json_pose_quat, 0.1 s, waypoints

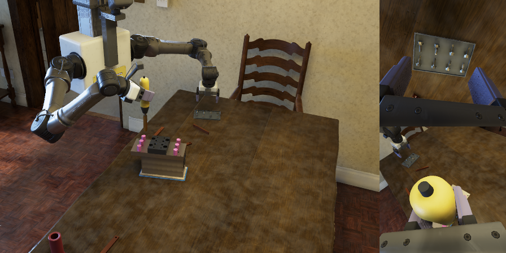R 560 -208 399, 23 85 -47, 97 -26 0, 35. L 404 403 106, -15 21 -97, 82 58 -1, 94. Base. Camera 1512 -1136 1046, -54 67 -51, 77 64 4
{"right": {"position": [0.560, -0.208, 0.399], "rotation": [0.312, -0.681, -0.523, -0.408], "gripper": 0.035}, "left": {"position": [0.404, 0.403, 0.106], "rotation": [0.118, -0.456, -0.880, -0.058], "gripper": 0.094}, "base": [0.000, 0.000, 0.000]}

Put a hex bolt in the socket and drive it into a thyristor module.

{"right": {"position": [0.553, -0.174, 0.405], "rotation": [0.327, -0.660, -0.549, -0.396], "gripper": 0.020}, "left": {"position": [0.404, 0.402, 0.106], "rotation": [0.117, -0.456, -0.881, -0.058]}}
